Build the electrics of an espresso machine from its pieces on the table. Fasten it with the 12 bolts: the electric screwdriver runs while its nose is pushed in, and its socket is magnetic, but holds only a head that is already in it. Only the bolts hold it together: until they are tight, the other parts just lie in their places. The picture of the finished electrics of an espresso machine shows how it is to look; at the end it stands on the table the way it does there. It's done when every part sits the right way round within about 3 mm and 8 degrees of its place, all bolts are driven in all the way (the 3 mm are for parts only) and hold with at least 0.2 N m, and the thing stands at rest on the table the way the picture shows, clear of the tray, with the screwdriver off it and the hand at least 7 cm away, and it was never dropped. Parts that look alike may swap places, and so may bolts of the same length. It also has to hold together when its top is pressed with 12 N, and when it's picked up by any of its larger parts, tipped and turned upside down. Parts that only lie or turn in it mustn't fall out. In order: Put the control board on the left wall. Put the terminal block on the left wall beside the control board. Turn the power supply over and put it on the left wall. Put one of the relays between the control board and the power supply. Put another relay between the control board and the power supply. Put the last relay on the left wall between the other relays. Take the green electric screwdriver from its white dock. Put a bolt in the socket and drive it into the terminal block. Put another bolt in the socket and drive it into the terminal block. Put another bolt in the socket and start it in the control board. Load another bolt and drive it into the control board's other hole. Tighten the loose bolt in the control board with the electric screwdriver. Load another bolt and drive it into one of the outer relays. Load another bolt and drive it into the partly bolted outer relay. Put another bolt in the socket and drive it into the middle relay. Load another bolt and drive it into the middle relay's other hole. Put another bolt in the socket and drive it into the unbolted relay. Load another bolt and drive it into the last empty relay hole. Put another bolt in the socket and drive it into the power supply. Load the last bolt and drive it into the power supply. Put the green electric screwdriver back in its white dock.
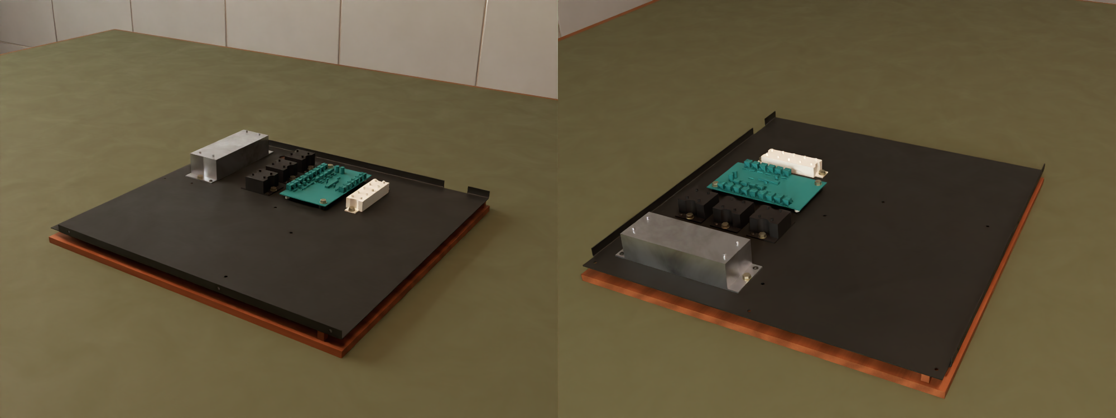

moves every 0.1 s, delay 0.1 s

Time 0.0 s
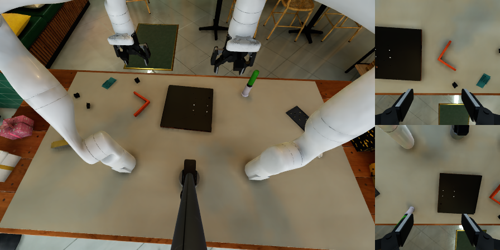C565 R542612358502600500400502506086e586528293 L444632393500600500400500505086e387545338

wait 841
L500500500500500500483
L497502501500497500500
L493505503500493500500
L486510507500486500500
L480515510500479500500
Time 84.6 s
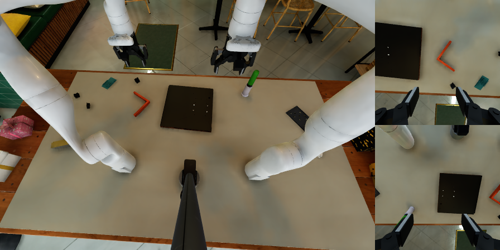C565 R542612358502600500400502506086e586528293 L442633394500600500400500498069e386545338

L473520512500473500500
L470522513500470500500
L469522515500469500500
L469523515501469500500
L469524515501469500500
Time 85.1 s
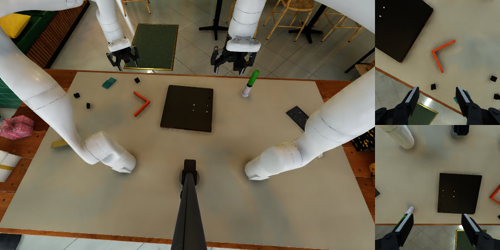C565 R542612358502600500400502506086e586528293 L426644402500600499415499447069e384546338

L470524514501469500500
L470523514501469500500
L471522515501470500500
L471523515500470500500
L471522514500469500500
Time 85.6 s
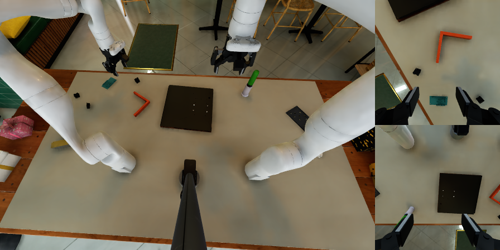C565 R542612358502600500400502506086e586528293 L409657411500600499459499409069e382549341

L471522514501469500500e493510510
L470521514501469501500
L469522514500469501500
L469523515501469500500
L469524514501470500500
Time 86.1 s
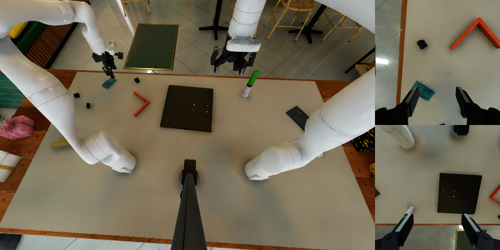C565 R542612358502600500400502506086e586528293 L392669418500600499518499402069e379555348

L469523513501470500500
L469522513500469500500
L468521514500469501500
L469522513500471501500
L472523512501473500500
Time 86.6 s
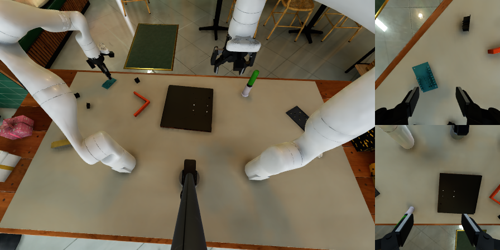C565 R542612358502600500400502506086e586528293 L374682425501600500569499428069e376563356

L478523510501479500500
L486522507501486501500
L493518504500493501500
L497511501
L499504501
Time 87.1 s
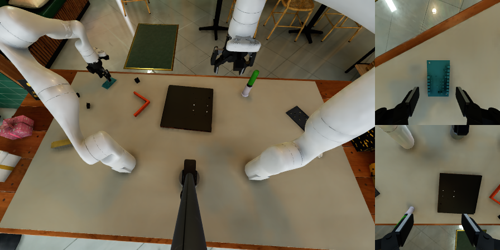C565 R542612358502600500400502506086e586528293 L366693429501600500587499451069e373572362

hold
hold
hold
hold
hold
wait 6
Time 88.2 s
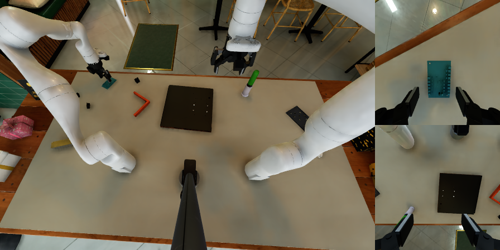C565 R542612358502600500400502506086e586528293 L366694429500600500587500451069e373572363

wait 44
L500501500
L501503500
L501507499500499500500
L502511498
L501513499e495506502
L502513500
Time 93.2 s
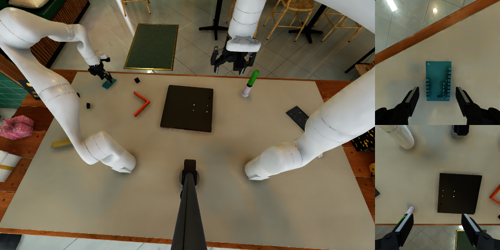C565 R542612358502600500400502506086e586528293 L366697429500600500588500452069e373573363

L501511499
L501507499
L500503500
hold
L499500500500500500460
L499500500500500500460
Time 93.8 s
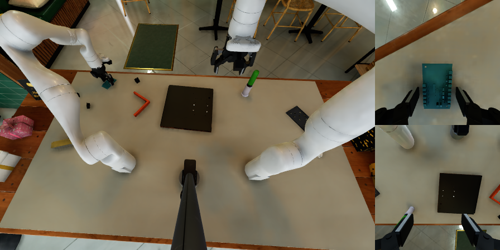C565 R542612358502600500400502506086e586528293 L367701428500600500588500452069e372576365

L500500500500500500460
L500500500500500500460
L500500500500500500490
L500500500500500500490
L500500500500500500490
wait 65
R501500500500500500486
R505502502500501500500 L500497500
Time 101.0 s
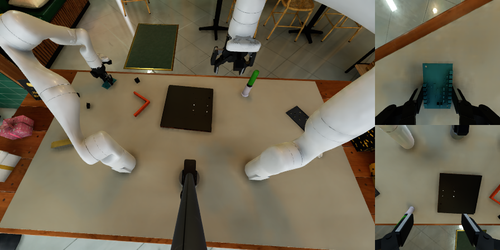C565 R542612358502600500400502506086e586528293 L366701428500600500587500452052e372576365

R511504504500504500500 L500493500
R521508508500507500500 L505485499501498500500
R531512511500510500500 L512479497500495500500
R540516512500513500500 L524476493500492500500
R544518512500514500500 L535477489500488500500
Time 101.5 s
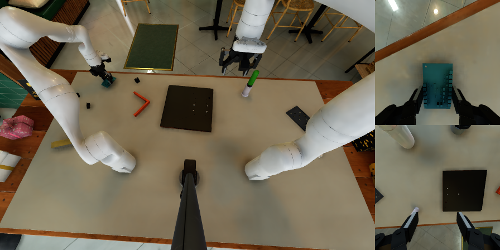C565 R551616361502600499401502516072e587528292 L369695428500600501589500455052e374571362

R546519510500515500500 L542480486500485500500
R547519509500515500500 L546483485499484500500
R547519508501516500500 L547487484499483500500
R548520507501516500500 L546490484500483500500
R547521505500516500500 L545493483500483500500
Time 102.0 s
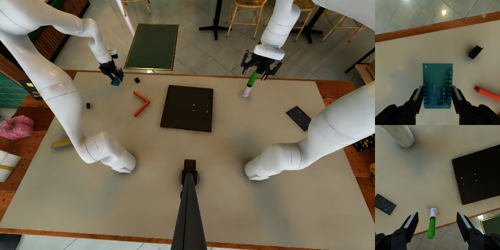C565 R576626366501600499410501543072e588528291 L391685420500600501598500481052e390558358

R546522503500517499500 L546495484500484499500
R546523501500517499500 L546497484499484500500
R547522499501517500500 L545497485499484500500
R546523497501517500500 L546499484500484500500e528491495
R544524494500517499500 L545499484500484500500
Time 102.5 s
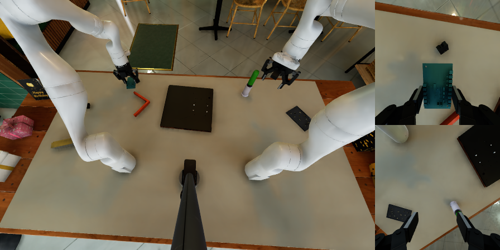C565 R601638367500600498428501569072e591528295 L416683411500600500599500513052e407550355

R543524490500517499500 L545500484500484500500
R544522487501518499500 L544500485500484500500
R543523484500518500500 L544500485500484500500
R541523482500517500500 L543500485500484500500
R540523481500517499500 L544501485500485500500
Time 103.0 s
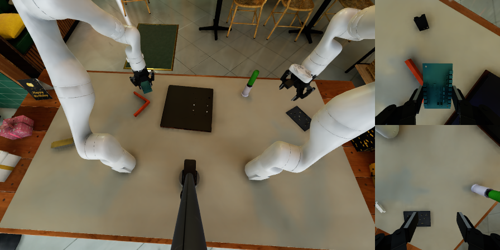C565 R625651361500600498454502589072e596530301 L441683402500600501590499543052e423546351

R541523479500518499500 L545501484500485500500
R539522477500518500500 L545501483500484500500
R537522475501517500500 L544500484500484500500
R536521473501516499500 L544499485500485500500
R534520469500517499500 L545499486500484500500
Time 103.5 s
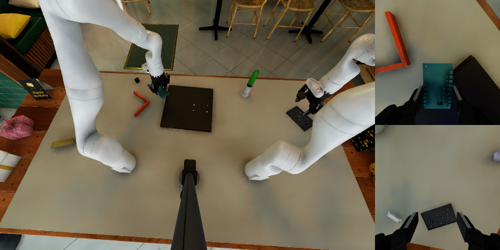C565 R647664348499600498486501599072e604532307 L465683392500600501573499568052e440545347

R533519468500516500500 L545501485500484500500
R532520466500516500500 L544503484500484500500
R530521464500516499500 L544503484500484500500e528506493
R529522463500516499500e524509505 L545503484500484500500
R528521462500515500500 L547504484500484500500
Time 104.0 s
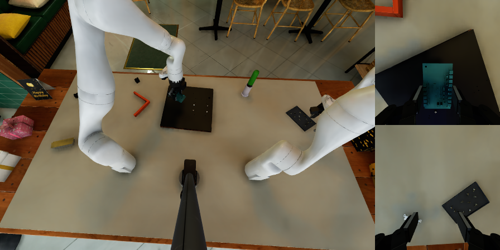C565 R664675330499600499516502599072e616536309 L490684384500600501549499587052e456547342

R527519462500515500500 L548504484500483500500
R525518463500514500500 L548505484500483500500
R521519466500512499500 L546507486500484500500
R516520473500509499500 L537509488500487499500
R511519482500506500500 L526511491500491499500
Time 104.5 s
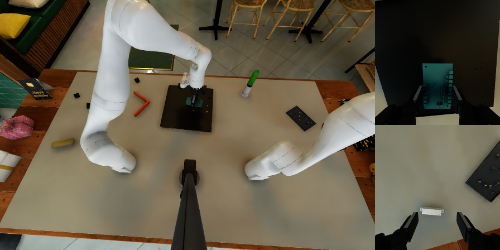C565 R678686310499600499542502591072e632542308 L516686375499600501520500598052e475553336

R506515491500503500500 L514511495500495499500
R502510497 L505508498500498500500
L501504500
L500501500
hold
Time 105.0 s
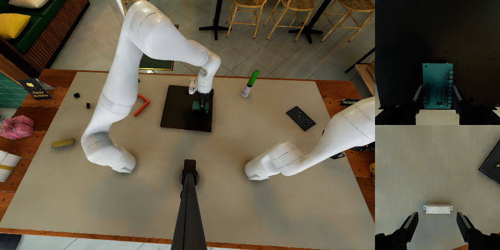C565 R681693304499600499547502588072e640546307 L524691373500600501510499599052e481557335

hold
R500500500
L500500500
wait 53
L500501500
L500503500
L500506500
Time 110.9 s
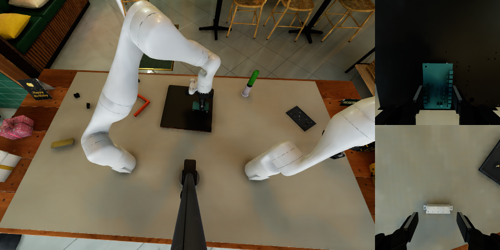C565 R681693304499600499547502588072e640545307 L523691373500600501510499599052e481557335

L500509500
L500510500
L500509500
L501506500
L500504500
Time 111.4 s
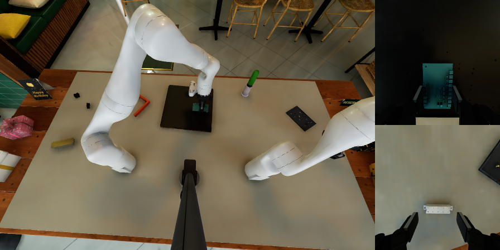C565 R681693304499600499547502588072e640546307 L524696373500600501510499599052e483559336

L500503500
hold
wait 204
R501502500500501500500
R501505500 L500500499500499500517
R502510499
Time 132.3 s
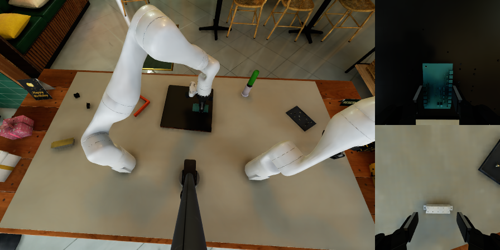C565 R681693305499600499548501588072e640546307 L524696373500600500510500599052e483560337

R504513499500501499500 L500500500
R503515499
R501513499e512507496
R500509499
R500505500500500500460
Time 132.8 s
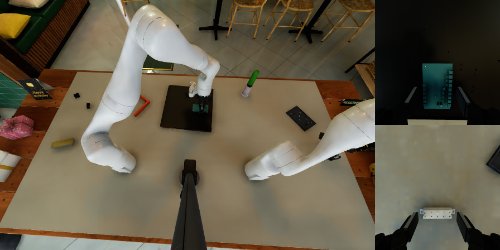C565 R682700304499600499549501587072e646550307 L524697373500600500510500600069e483560337

R500502501500500500460 L500498500
R500500501500500500460 L500496500
R500499500500500500460 L500491500
R500500500500500500490 L500487500
R500501500500500500490 L501483500
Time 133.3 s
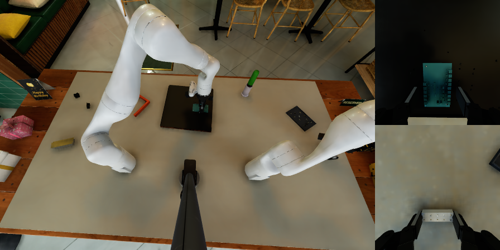C565 R682701304499600499549501587056e647550307 L523695373500600500510500600069e483559336

R500500500500500500490 L501481500
L500485500
L500489500
hold
R500500500 L500498500
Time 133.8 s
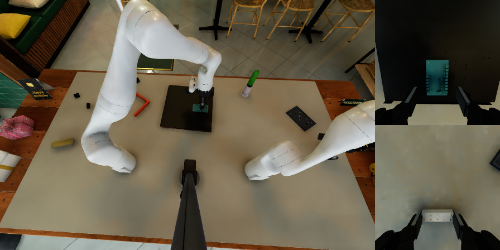C565 R682701304499600499549501587056e647550307 L523687372500600500510500600069e479555333

hold
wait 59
R500499500 L499500501500500500481
R500496500 L495500502
R499491501 L487499505
R496485506500498500500 L475497509500499500500
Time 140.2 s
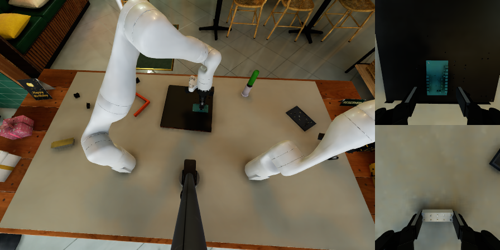C565 R682701304499600499549501587056e646550306 L523686373500600500510500600069e479555333

R492480512500496500500 L464495512e476488508
R486479522499493500500 L456495513500498500500
R480481531499490501500 L452496514500498500500
R473483537500488501500 L450497514500498500500
R470485538500487500500 L451498513500497500500
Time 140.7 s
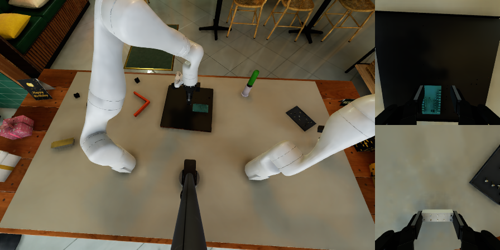C565 R676691313499600498540502592056e635543309 L503684379500600501507499600050e467549337

R466488539500486500500 L452498511
R465491539500485500500 L451498511500498500500
R464493537500485500500 L450499508500497500500
R462495535500485501500 L450499506500497500500
R461496533500484501500 L449499505500498500500
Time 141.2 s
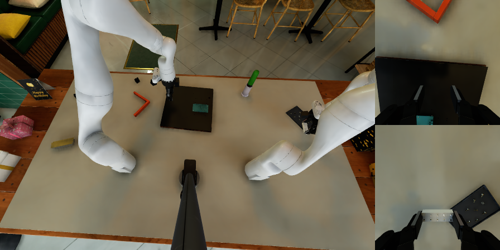C565 R658685335500600498514502599056e620539315 L476683386500600501503499600050e453544340

R459498533500484500500e477497511 L448499504500498500500
R458498532501484500500 L448500501500497501500
R457498530501484500500 L448500499500497501500
R456498527500483500500 L448500497500497500500
R455499524500483500500 L448500495500497500500
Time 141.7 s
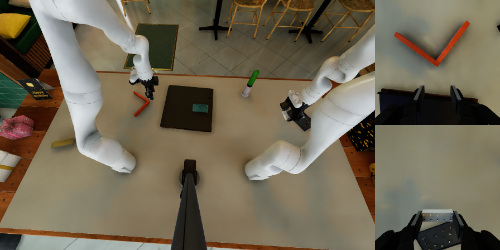C565 R636683353500600499484501599056e608537319 L448683387500600501498499600050e439541341

R455499523500483501500 L449500493500498500500e471496497
R454500522500483501500 L448500492500498501500
R453501520500483500500 L449499489500497501500
R451501517501483500500e478501508 L451498487500497500500
R450500514501483500500 L451500484500497500500
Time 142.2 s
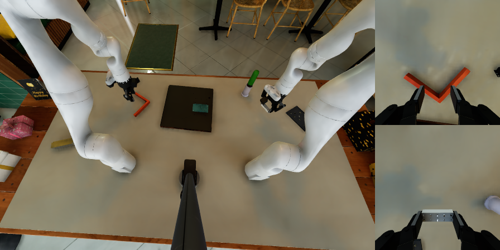C565 R612683365501600498453502588056e599537324 L420683383500600501493499600050e424539339

R451500510500484500500 L452501482500497500500
R449501507500484501500 L453501479
R447503505500483501500 L453500478500498501500
R447502503500483500500 L454500475500497501500
R447501501500484500500 L455500474500497500500
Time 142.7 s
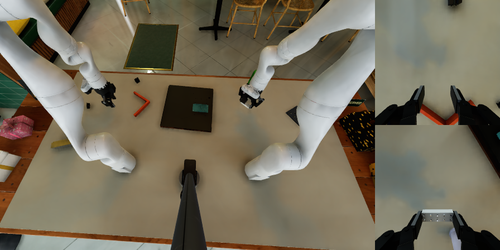C565 R584684371501600499428501569056e587538327 L394683373500600501489499599050e411537335

R448501498501484501500 L457502472500497500500
R449502496500484501500e475504503 L458502471
R449502495500485500500 L458501469500498500500
R449503492500485500500 L459499468500497500500
R449504489500485500500 L460500467499497501500
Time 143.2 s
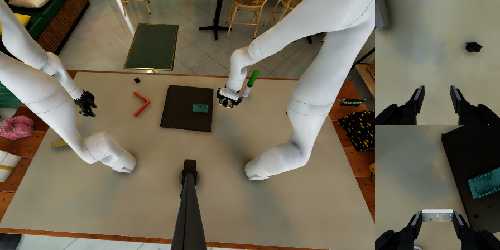C565 R555685371501600499411501545056e574540329 L370684358500600501484499599050e398537328

R449504489501486501500 L461501466499497501500e477502485
R451507488500487500500 L463503464500497500500
R454509488500487500500 L465504463
R464511489500489500500 L467505462500498500500
R475511492501493501500 L468504462
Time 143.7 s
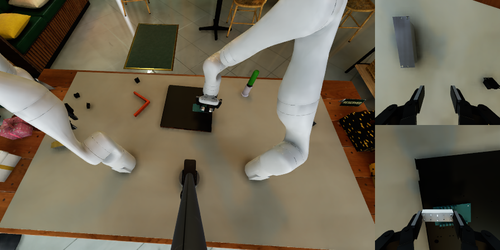C565 R528688365502600499402502520056e560544331 L349685339500600501480499598050e385538320

R487510496500497501500 L469505463500498500500
R494508499500499501500 L471507466500498501500
L478511474500498501500
L486513483
L492512492
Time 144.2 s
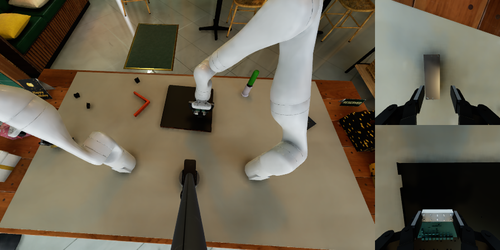C565 R521693363501600500401501513056e555547334 L333688321499600501476499597050e373542312

L497508497
L500504500
hold
hold
hold
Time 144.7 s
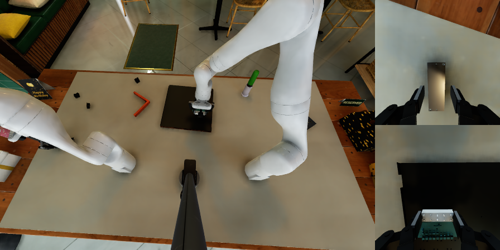C565 R521693363501600500401501513056e555547334 L331692318499600501476499597050e369544312

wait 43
R500501500
R500503500
R501505500500499499500
R501507500
R500508500
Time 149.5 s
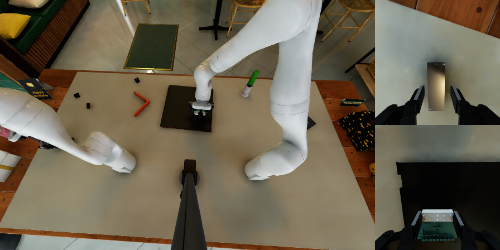C565 R521694363501600500401501513056e554548334 L331692319499600501476499597050e369544312

R500508499
R500506499
R500504500
R500503501
R501502500
